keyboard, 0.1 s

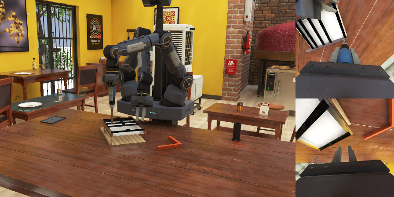R -34 406 1436, -10 87 -49, 98 0 -20, 20. L -173 286 1393, -2 100 0, -11 0 -99, 34. Base. Camera 535, 0 20 98, 100 -2 0

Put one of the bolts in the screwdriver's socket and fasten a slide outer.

R> f1 L> f1 x10
